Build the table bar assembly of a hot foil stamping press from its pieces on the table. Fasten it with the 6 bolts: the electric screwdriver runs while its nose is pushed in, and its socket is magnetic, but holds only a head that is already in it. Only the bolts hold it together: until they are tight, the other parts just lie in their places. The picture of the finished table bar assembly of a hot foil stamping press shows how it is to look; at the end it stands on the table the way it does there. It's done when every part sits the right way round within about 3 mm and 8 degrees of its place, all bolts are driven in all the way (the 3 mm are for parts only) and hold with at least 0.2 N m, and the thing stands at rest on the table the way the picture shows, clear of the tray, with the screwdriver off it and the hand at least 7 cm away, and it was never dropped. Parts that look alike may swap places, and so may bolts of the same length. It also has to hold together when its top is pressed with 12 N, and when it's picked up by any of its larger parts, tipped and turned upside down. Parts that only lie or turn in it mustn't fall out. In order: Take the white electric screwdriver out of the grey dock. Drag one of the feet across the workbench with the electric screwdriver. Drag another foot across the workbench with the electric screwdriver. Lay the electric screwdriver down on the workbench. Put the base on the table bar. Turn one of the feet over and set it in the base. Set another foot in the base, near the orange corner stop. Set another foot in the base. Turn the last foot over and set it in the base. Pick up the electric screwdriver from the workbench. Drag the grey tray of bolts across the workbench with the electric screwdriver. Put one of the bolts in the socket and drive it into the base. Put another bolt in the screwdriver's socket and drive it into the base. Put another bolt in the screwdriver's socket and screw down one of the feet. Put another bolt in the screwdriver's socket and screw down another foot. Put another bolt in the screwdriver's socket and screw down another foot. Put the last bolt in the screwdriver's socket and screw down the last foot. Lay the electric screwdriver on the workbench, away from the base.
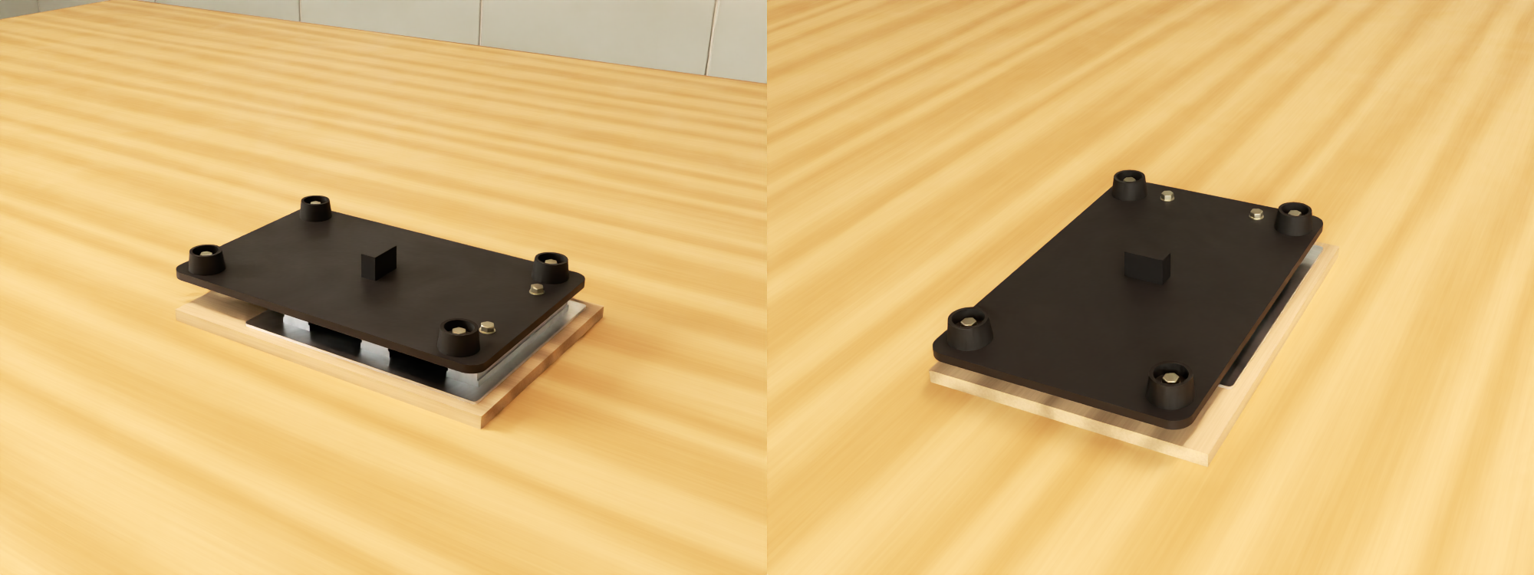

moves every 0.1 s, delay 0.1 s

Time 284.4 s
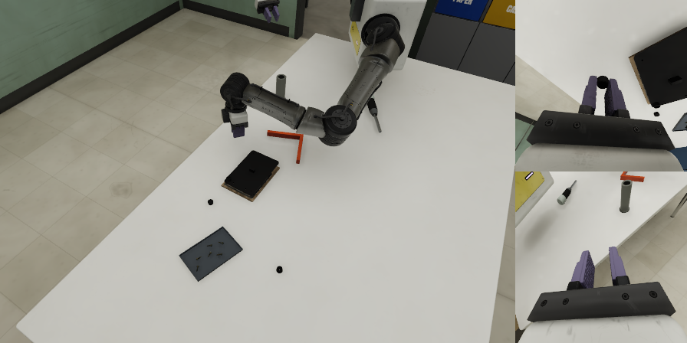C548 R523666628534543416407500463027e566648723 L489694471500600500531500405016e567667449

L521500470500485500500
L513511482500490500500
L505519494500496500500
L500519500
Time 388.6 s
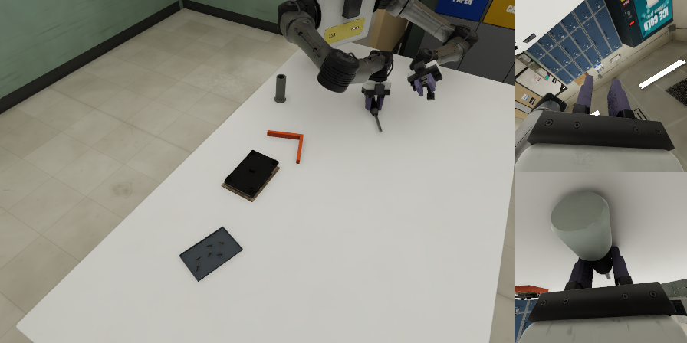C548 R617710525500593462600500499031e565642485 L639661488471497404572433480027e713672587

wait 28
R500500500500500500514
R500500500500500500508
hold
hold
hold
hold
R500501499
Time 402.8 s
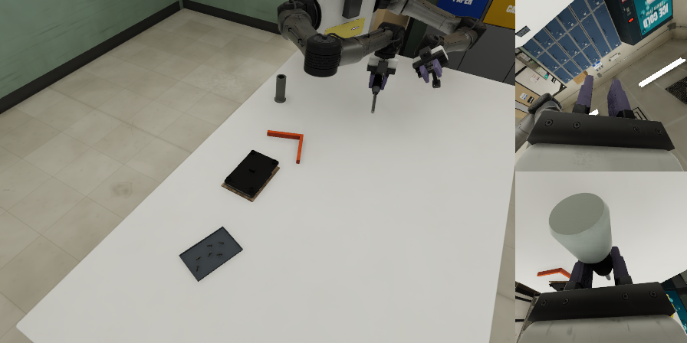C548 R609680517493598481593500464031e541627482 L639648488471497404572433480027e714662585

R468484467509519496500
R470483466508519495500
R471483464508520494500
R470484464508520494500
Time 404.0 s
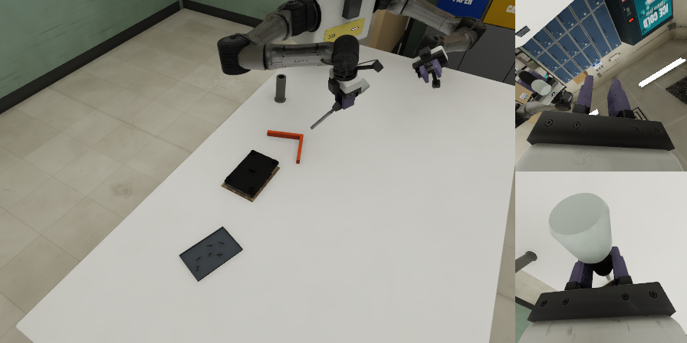C548 R569663471523597510532502405031e483633498 L639648488471497404572433480027e714662585

R470496462502519491500
R470496461501519490500
R469495460501520490500
R469496460500520490500
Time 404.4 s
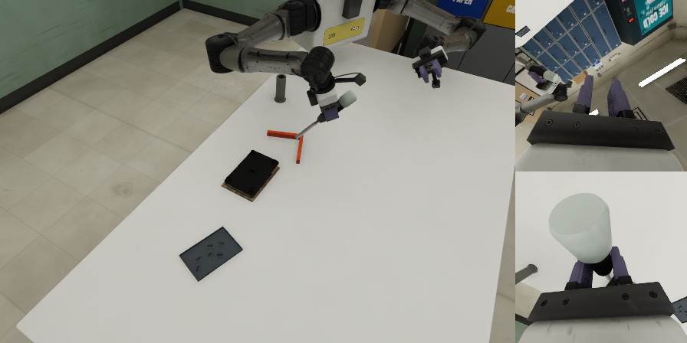C548 R556662454539592505504503400031e475636503 L639648488471497404572433480027e714662585

R470497460499520490500
R471497460499520490500
R471496458498519490500e494499505
R470495457498519490500
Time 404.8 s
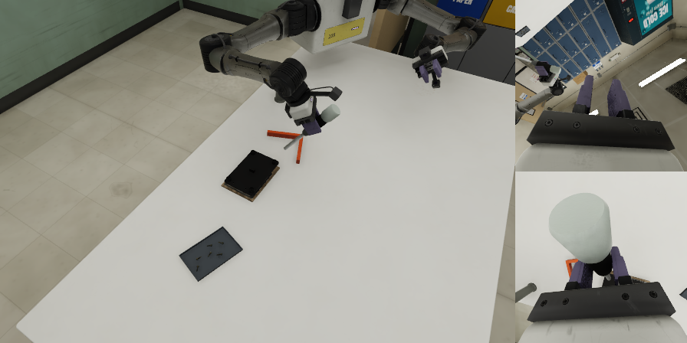C548 R541660435552584489472505404031e471638507 L639648488471497404572433480027e714662585

R470494456497520490500
R469496458496520491500
R469496460495520492500
R469499460494520492500
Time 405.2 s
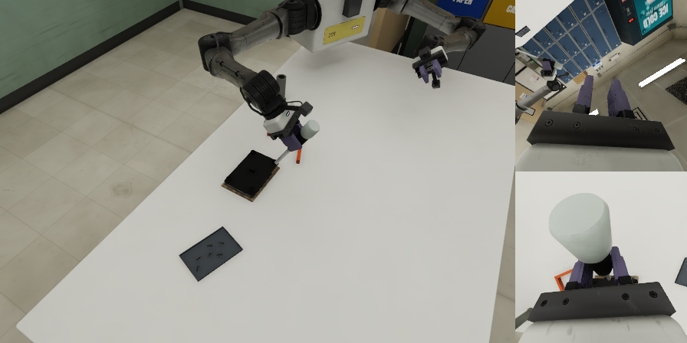C548 R528659419557577471449506414031e471638507 L639648488471497404572433480027e714662585

R470503459493520492500
R470506460492520492500
R470507460492519493500
R468507461492519494500e508502493
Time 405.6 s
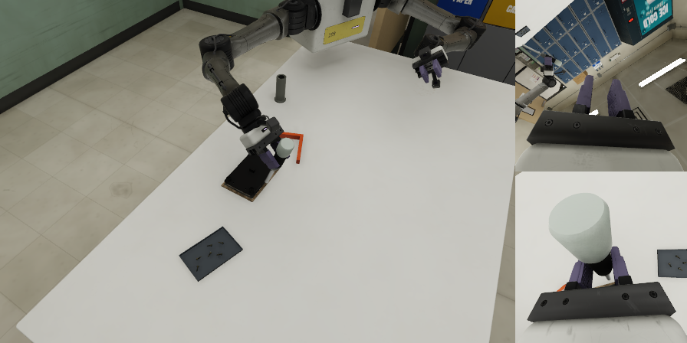C548 R514661402554566448427506432031e472640505 L639648488471497404572433480027e714662585

R467507460491520494500
R466507458491520495500
R466508458491520496500
R468506458490520496500
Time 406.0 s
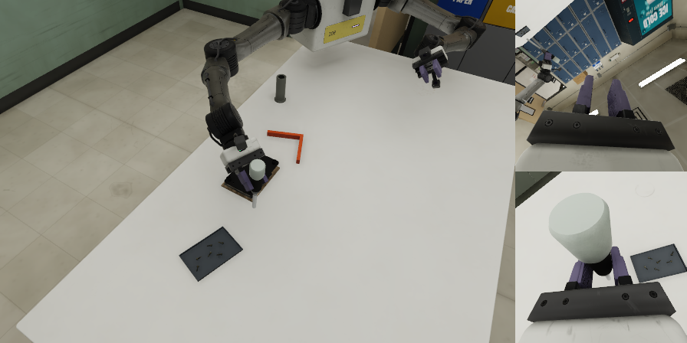C548 R499664385540555427411506455031e479642500 L639648488471497404572433480027e714662585

R471507462491519496500
R478512472493515497500
R486516482495510498500
R494516490497506499500
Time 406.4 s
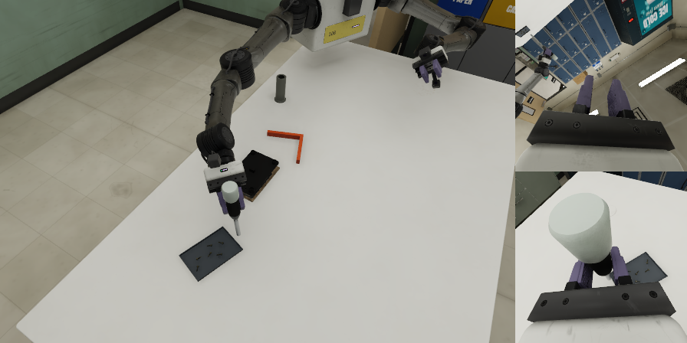C548 R487669371523544413403507477031e492647492 L639648488471497404572433480027e714662585

R500511496498503500500
R501505498
hold
hold
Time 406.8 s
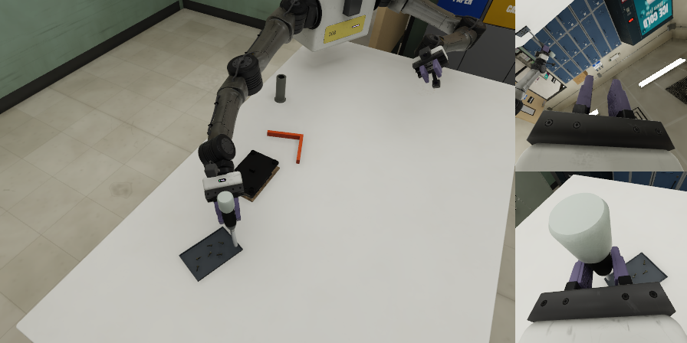C548 R486673370520542411402507481031e494649491 L639648488471497404572433480027e714662585

hold
hold
hold
hold
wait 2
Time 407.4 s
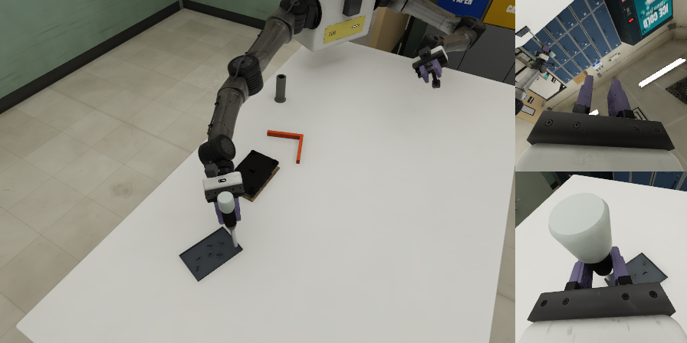C548 R486673370520542411402507481031e494649491 L639648488471497404572433480027e714662585

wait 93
R500500500
R500503500
R500507500
R500510500
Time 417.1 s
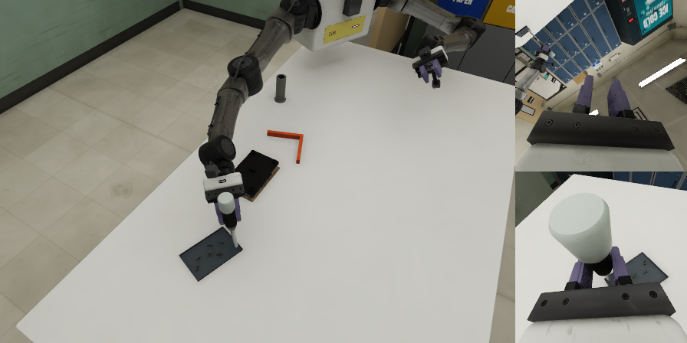C548 R486675370520542411402507481031e494650491 L639648488471497404572433480027e714662585

R500511499
R500508499
R500505499
hold
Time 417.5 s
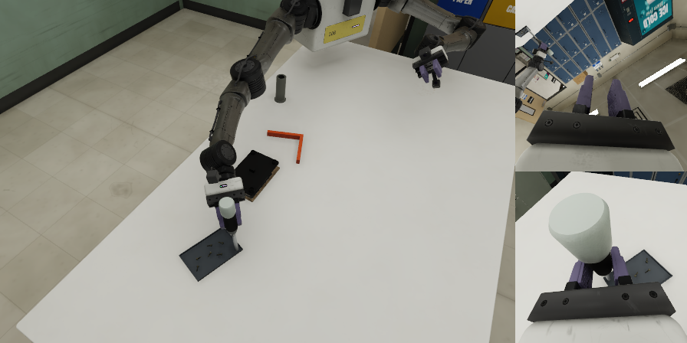C548 R486678370520542411402507481031e497651490 L639648488471497404572433480027e714662585

hold
hold
hold
hold
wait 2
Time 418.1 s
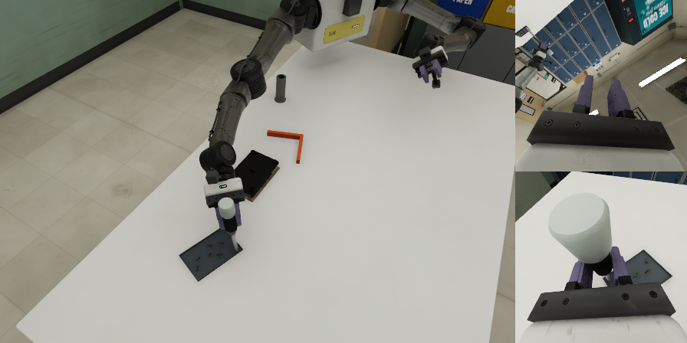C548 R486678370520542411402507481031e497651490 L639648488471497404572433480027e714662585

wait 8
R501499501
R503498501
R508497501
R513497501
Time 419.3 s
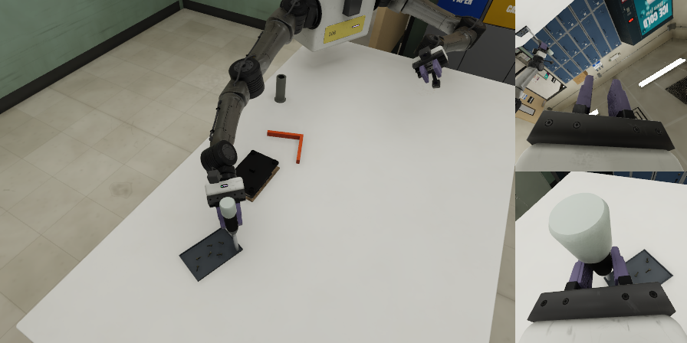C548 R488678370520542411402507481031e494651491 L639648489471497404572433480027e714662585

R521497502
R532498505
R542499507501496495500
R546500508501492494500
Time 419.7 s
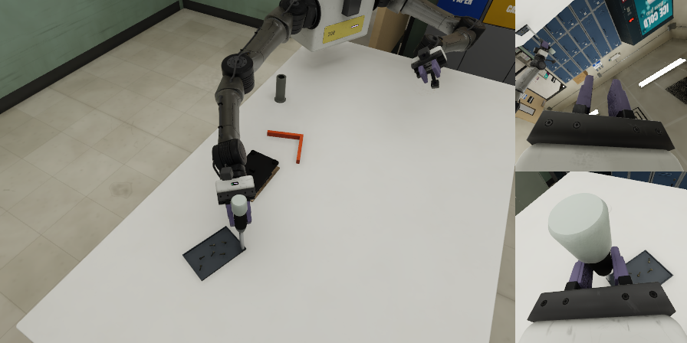C548 R497678372520542411402504480031e488649494 L638648488471497404572434480027e714662585

R542500507501488496500
R538499507500485497500
R536498510500487498500e498502501
R534498514500490498500
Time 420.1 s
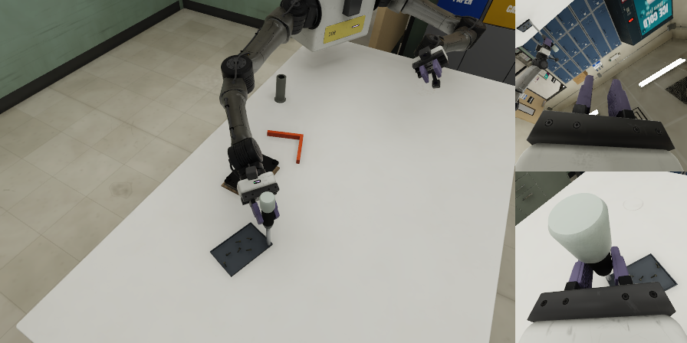C548 R514678375536542417407505463031e488651495 L639648488471497404572433480027e714662585

R532498517501493498500
R531498518501494498500
R531498517501495498500
R531499517501495498500
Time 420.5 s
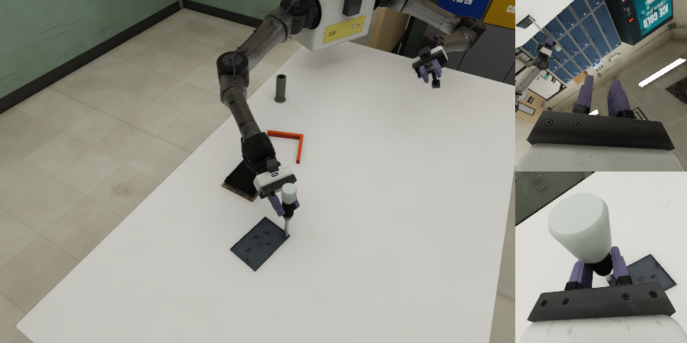C548 R526678382543542420411505455031e484649497 L639648488471497404572433480027e714662585

R531499517500494497500e495494503
R530499518501494497500
R529498519501495498500
R526500518501495500500
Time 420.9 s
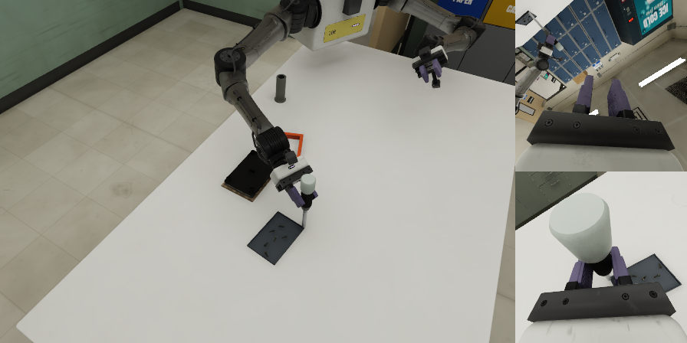C548 R539678389550542424415507448031e482646498 L639648488471497404572433480027e714661586

R524498517500495500500
R523499517500495500500
R523499517499495500500
R522500518499495500500
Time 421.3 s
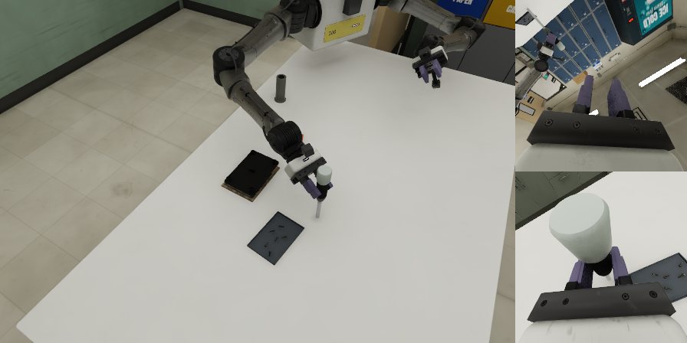C548 R549677397555542428419507442031e481646499 L639648488471497404572433480027e714661585

R518500515500496500500
R512500510500497500500
R506499505
hold
